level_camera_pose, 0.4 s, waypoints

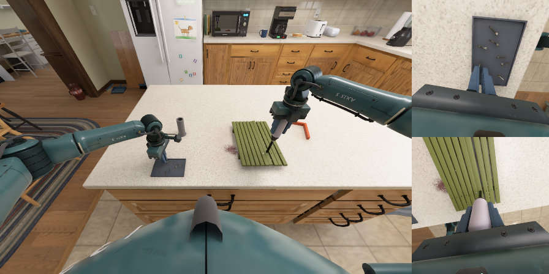R 292 370 410, -1 100 2, 100 1 1, 33. L -195 525 379, 0 100 -1, -16 0 -99, 7. Base. Head 0 45. Camera 553, 0 71 71, 100 0 0
R573593353499600502600501501033 L451631345500600499484500401007 B500500500 E500500

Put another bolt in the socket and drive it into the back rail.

R573594352499600500600501501000 L451635345500600500484500401008 E499500
